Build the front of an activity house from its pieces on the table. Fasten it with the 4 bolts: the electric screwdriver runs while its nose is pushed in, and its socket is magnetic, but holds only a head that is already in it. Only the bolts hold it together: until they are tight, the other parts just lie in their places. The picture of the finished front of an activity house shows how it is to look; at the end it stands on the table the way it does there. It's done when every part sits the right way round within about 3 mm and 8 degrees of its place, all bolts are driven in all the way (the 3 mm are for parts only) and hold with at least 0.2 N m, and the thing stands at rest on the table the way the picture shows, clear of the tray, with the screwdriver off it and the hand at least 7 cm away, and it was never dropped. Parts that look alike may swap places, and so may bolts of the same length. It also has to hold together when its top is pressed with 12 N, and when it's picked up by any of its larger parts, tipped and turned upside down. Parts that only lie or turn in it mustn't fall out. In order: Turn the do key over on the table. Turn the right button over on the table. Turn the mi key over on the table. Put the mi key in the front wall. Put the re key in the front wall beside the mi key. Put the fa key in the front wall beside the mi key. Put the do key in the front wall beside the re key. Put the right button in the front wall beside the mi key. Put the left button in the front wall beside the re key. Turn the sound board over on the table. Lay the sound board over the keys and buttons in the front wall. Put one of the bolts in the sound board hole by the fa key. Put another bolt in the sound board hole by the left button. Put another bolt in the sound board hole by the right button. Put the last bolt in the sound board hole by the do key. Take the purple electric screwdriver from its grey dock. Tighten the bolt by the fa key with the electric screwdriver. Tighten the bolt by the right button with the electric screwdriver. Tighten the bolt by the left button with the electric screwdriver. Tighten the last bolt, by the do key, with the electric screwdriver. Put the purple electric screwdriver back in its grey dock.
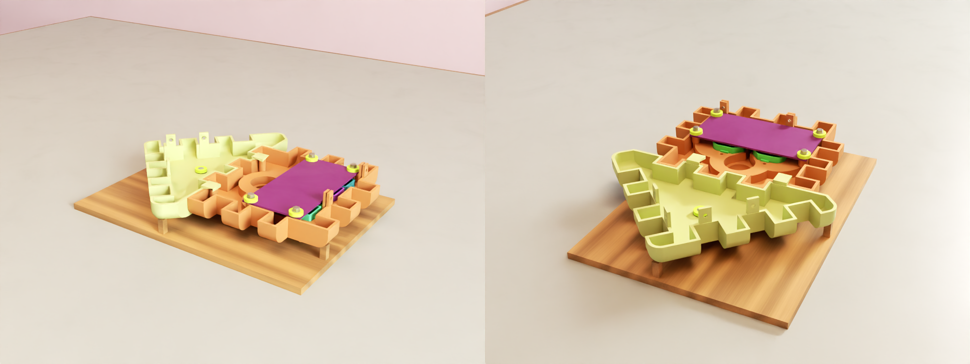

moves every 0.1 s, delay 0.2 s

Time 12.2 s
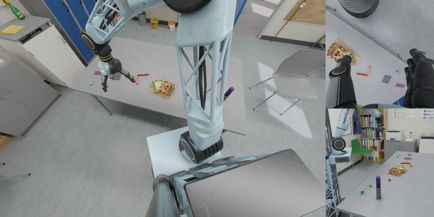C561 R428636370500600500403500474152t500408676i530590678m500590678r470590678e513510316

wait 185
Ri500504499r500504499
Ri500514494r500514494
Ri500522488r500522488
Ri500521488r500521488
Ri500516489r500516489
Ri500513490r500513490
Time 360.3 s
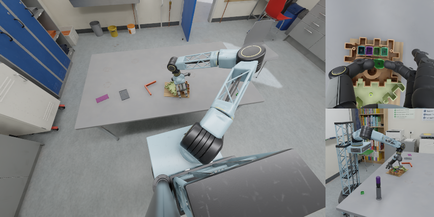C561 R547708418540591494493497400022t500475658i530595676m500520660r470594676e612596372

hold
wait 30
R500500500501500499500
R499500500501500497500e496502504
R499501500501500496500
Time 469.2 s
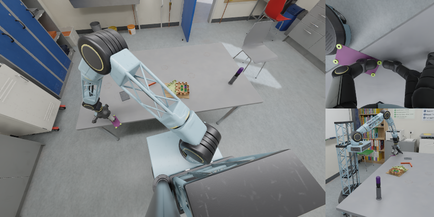C561 R383721344501600500410501544012t500481658i530624657m500516660r470625657e451559334

Rt500504500m500495500
Rt500499499m500499499
Rt500501498i500497502m500496497r500498502
Rt500503497i500493506m500493495r500494505
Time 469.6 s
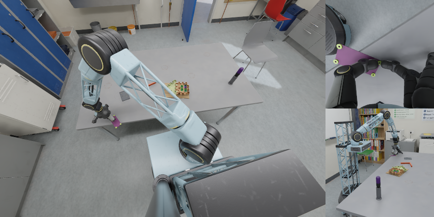C561 R383721344500600500410500544004t500485658i530624657m500513661r470625657e451559334

Rt500503498i500493506r500491508
Ri500492506r500492507
Ri500492506r500492506
Ri500492506m500493497r500492506
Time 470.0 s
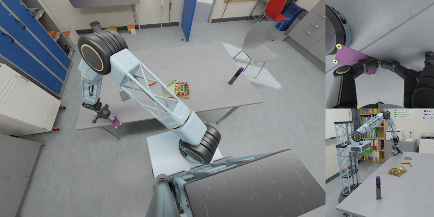C561 R383721345500600500410500544005t500484657i530619662m500512660r470619662e451559334

Ri500492505r500492506
Rt500504498i500492505
Ri500492505
Ri500492505
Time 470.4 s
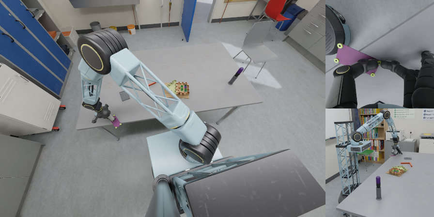C561 R383721345499600501410499544004t500484658i530612667m500512660r470613667e451558333

Ri500492505r500496503
Ri500492505
Ri500492505
Ri500492505
Ri500492505
hold
R502501499i500492505
R503500499
R503498499i500492505
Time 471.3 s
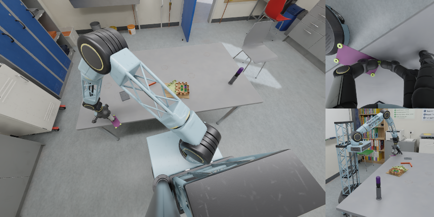C561 R383721345498600501410498544004t500484658i530610668m500512660r470611668e452558333

R502496500i500492505
R503493502499501498500i500492504
R506490506
R511489514500502499500i500496502
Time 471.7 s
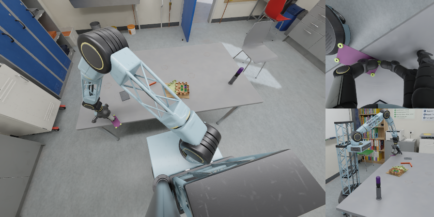C561 R384719345500600500410500544004t500484658i530604672m500512660r470609670e453557334

R516490521500503500500i500495502
R521493529499504500500
R524496535499505499500
R526497536499506499500
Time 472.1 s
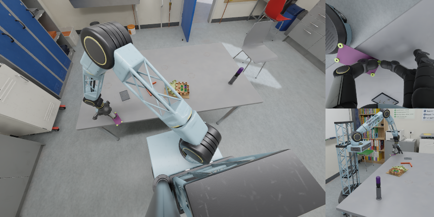C561 R389715351500600500412500547004t500484658i530597675m500512660r470608670e459553338

R527497533500505500500
R530496533500505500500
R532496533499505500500
R532496533499505499500
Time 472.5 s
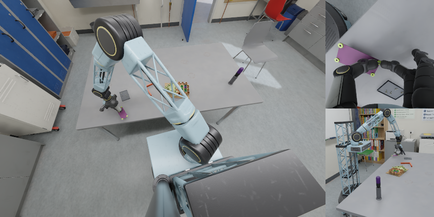C561 R401713367500600499416501554004t500484658i530595676m500512660r470608670e467551345

R531496532500505499500
R531496529500506500500
R532496527500506500500
R533495527500505499500
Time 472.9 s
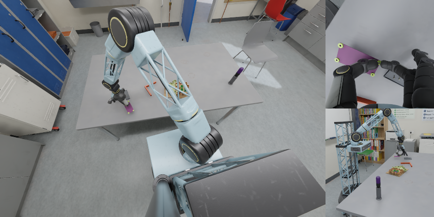C561 R415712381501600498420502560004t500484658i530595676m500512660r470608670e477549352

R533495526500505499500
R535496526499505500500
R537496526499505500500
R538496526500505499500e527496513
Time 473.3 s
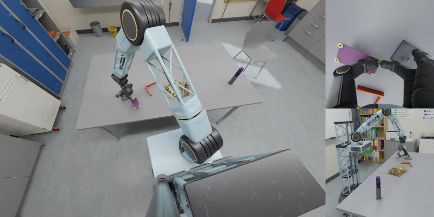C561 R429710392501600498426502567004t500484658i530595676m500511660r470608670e487547357

R538496524500505499500
R537496524499505500500
R536496525499505500500
R536497525500506499500
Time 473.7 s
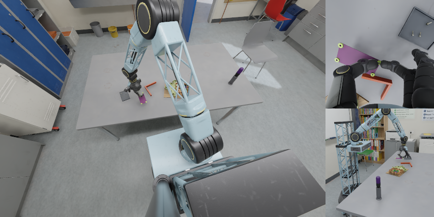C561 R446708403501600497431503572004t500484658i530595676m500511660r470608670e499545362

R536497524500506499500
R538496522500505500500
R540496522500505500500
R540496520500505499500
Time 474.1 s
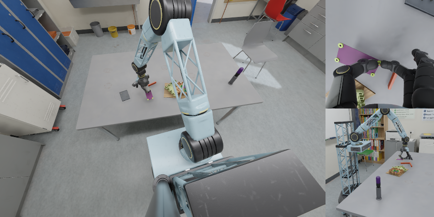C561 R461707414501600496437504578004t500484658i530595676m500511660r470608670e509545365

R539497518499505499500
R539496516499505500500
R541495516500505500500
R541495514500506499500
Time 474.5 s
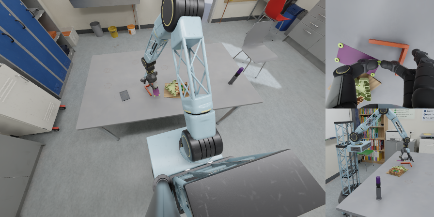C561 R479705422501600495443505582004t500484658i530595676m500511660r470608670e519544367

R540496513500506499500
R540496513500505499500
R540495512499505499500
R540496512499505500500
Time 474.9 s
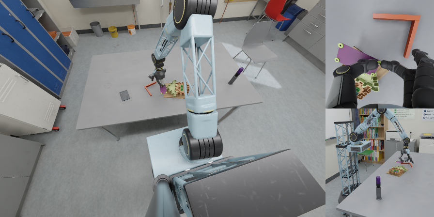C561 R496703428502600495450505587004t500484658i530595676m500511660r470608670e529543368

R542497512500505500500
R542499510500505499500
R540500508500505499500
R540501508500505499500
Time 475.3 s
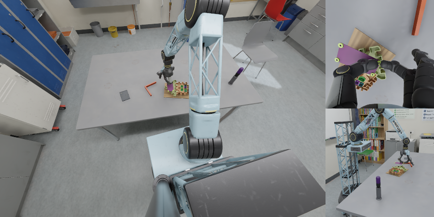C561 R514702433501600494457506590004t500484658i530595676m500511660r470608670e538542368

R541502507500505500500
R541504505500505500500
R538506504499505499500
R531508503499504499500
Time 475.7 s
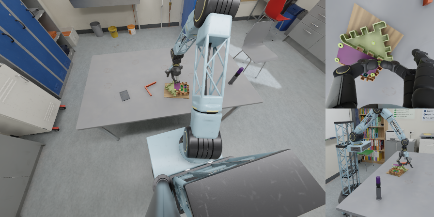C561 R532703436501600494464506593004t500484658i530595676m500511660r470608670e547544369

R524509502500503499500
R515508501e511506503
R507506501
hold
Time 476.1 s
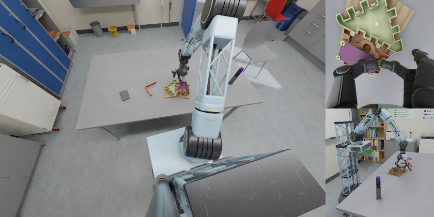C561 R545706437502600493469507595004t500484658i530595676m500511660r470608670e553546371

R500500500
hold
hold
hold
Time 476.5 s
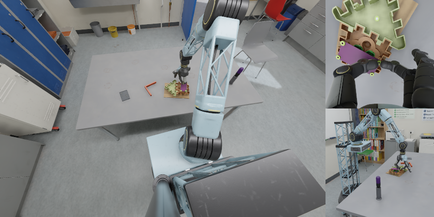C561 R546707437502600493469507595004t500484658i530595676m500511660r470608670e553547371

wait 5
R500500500500501501500
hold
R501500500500500500500
R500500500
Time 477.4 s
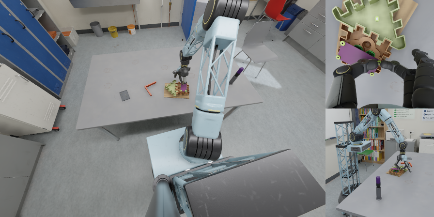C561 R546707437502600493470507595004t500484658i530595676m500511660r470608670e554547371

hold
hold
hold
hold
hold
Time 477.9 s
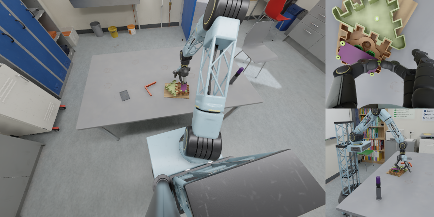C561 R546707437502600493470507595004t500484658i530595676m500511660r470608670e554547371

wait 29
R500502500499499502500
R501504501498498504500
R501507501497497507500
R500508500497496508500
R501508500498497506500
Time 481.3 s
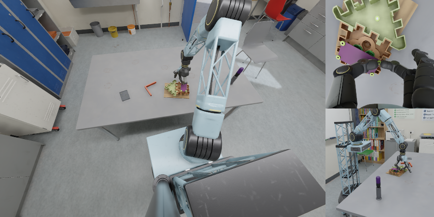C561 R546709437496599491467508594004t500484658i530595676m500511660r470608670e559550372

R501506500499499503500
R501505499
hold
R501501499
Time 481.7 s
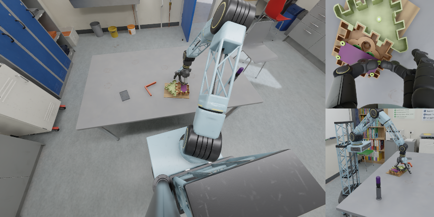C561 R546712437491599489464507593004t500484658i530595676m500511660r470608670e565553373

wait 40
R500499500
hold
hold
hold
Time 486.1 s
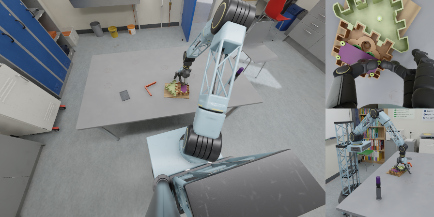C561 R546712437491599489464507593004t500484658i530595676m500511660r470608670e565553373

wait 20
Rm500494497
hold
hold
hold
hold
hold
hold
hold
hold
hold
hold
hold
hold
hold
hold
hold
R499500500
hold
R499500500
hold
hold
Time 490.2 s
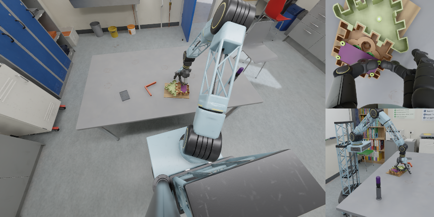C561 R546712437491599489464507593004t500484658i530595676m500511660r470608670e565553374

R500500500
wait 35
R500500500
R500501500
R500502500
hold
hold
hold
hold
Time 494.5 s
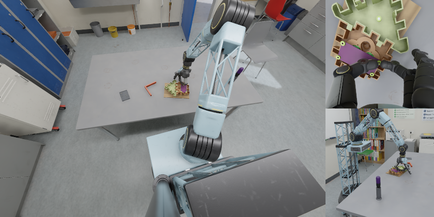C561 R546712437491599489464507593004t500484658i530595676m500511660r470608670e565554374

hold
hold
Rt500503498m500496497
Rt500501499m500498499
Rt500499500m500501500
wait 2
Rt500498500i500509496m500503500r500505497
Rt500497500i500517491m500505500r500508494
Ri500517491r500511492
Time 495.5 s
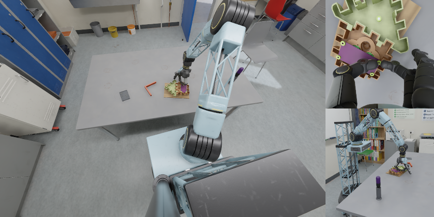C561 R546712437491599489464507593006t500483658i530595676m500512660r470608670e565553374

Ri500516489r500509493
Ri500514490r500509493
Ri500511491r500506494
R500497500i500508494r500505495
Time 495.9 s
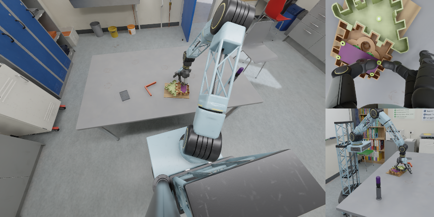C561 R546712437491599489464507593013t500481658i530614665m500517660r470618663e565553374

R500493500r500505496
R500487500r500503497
R500485499r500505496
R500490499i500502498
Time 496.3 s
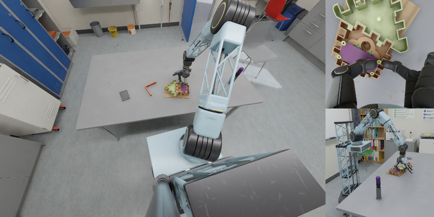C561 R546710437491599489464507593013t500480658i530624658m500517660r470622660e564551372

hold
hold
Ri500503497
hold
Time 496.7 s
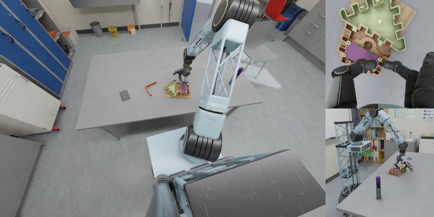C561 R546707437491599489464507593013t500480658i530623659m500517660r470625657e564550371

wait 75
R499500500500499501500t500502500i500502498m500498500
R495500499500497501500t500501500m500499500
R489500497500495501500t500504498i500501499m500493497r500497503
R477499493501490501500t500509495i500498501m500485491r500494505
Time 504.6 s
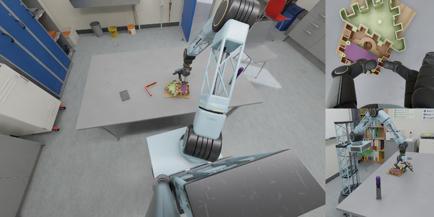C561 R545707437491599489462507592011t500481658i530622660m500516660r470625657e565550371

R466499490502484501500t500514492i500495504m500478486r500493506
R455500487502479502500t500512494i500493506m500484491r500492506
R448500485501476503500t500497503i500503497m500508506r500505496
R446500487501475503500i500506495
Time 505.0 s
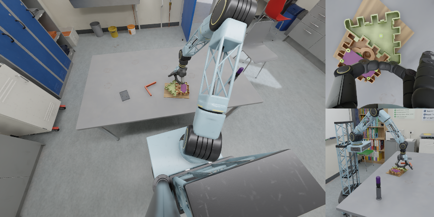C561 R531707433491599489442504581000t500488654i530614666m500506654r470618663e560549371

R444500489502474503500i500508494
R444501489502474503500i500508493
R445502489502475503500t500499501
R445504488502475503500
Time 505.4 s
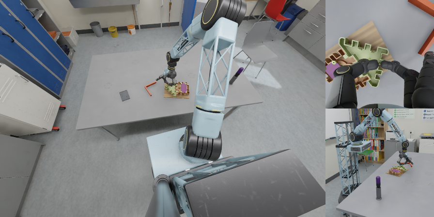C561 R507707428492599488415500553005t500485657i530622660m500513660r470624658e551549373

R445506487501475503500i500505496
R444507486501475503500i500503497
R443507487502475503500i500504496e478515509
R443506487502475504500i500501499
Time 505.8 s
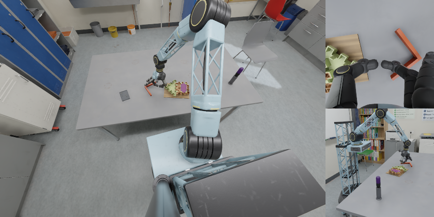C561 R483710422493599486402495517006t500484658i530624658m500513660r470624658e541554377

R443505487502475504500
R443504487502475503500
R444506485502475503500
R444506485501475504500
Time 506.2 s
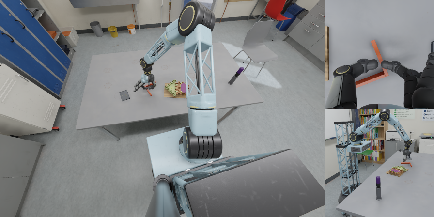C561 R457711417493599486403490478006t500484658i530625657m500513660r470624658e529560381

R443505485501475504500
R443505486502475504500
R444505488502475504500
R445503489502475504500
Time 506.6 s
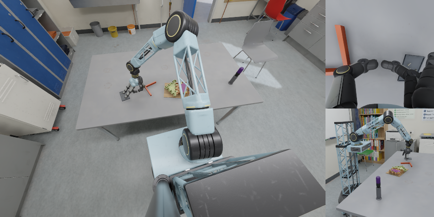C561 R433714410494599486419486443006t500484658i530625657m500513660r470624658e516569384

R445502488502475504500
R450503488502478503500
R459504490501482503500e476522501
R473503494501487502500
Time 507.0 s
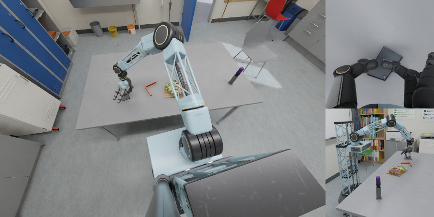C561 R409715405494599485446485417006t500484658i530625657m500513660r470624658e502579385

R485501497501493502500
R494500498501497501500
hold
R500500500
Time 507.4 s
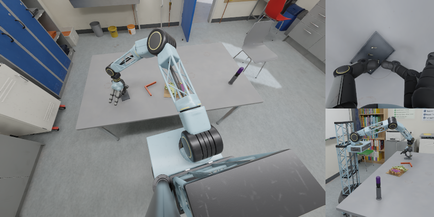C561 R401716404494599486458485411006t500484658i530625657m500513660r470624658e497584385

hold
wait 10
R500503500500499500500
R500507500500498500500
R500508500
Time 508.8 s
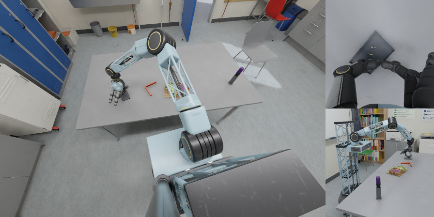C561 R401716404494599486458485410006t500484658i530625657m500513660r470624658e497584385

R500506500
hold
hold
hold
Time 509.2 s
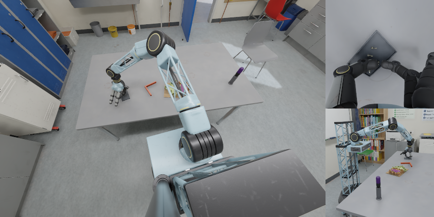C561 R401719404495599486460485410006t500484658i530625657m500513660r470624658e497586385

R501500500
hold
R500500500
hold
R499501500
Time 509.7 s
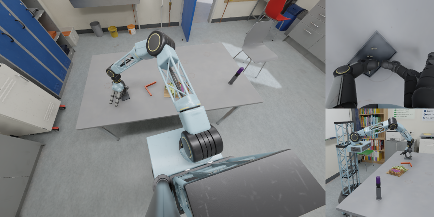C561 R401719404494599486460485410006t500484658i530625657m500513660r470624658e497586385

R500502501
R500502501
R501502501
R501502501
